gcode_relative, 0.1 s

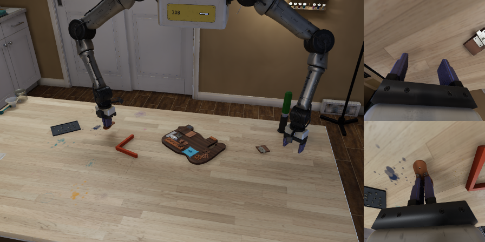R 146 -433 828, -1 0 -100, 36 93 0, 7. L 163 515 824, 1 0 -100, -56 -83 -1, 68. Base. Camera 1524 256 1780, -83 -17 -53, -20 98 0

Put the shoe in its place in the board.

T1 G91 G1 X2.0 Y22.0 Z0.2 A-0.1 B-0.1 C7.6 S0.0
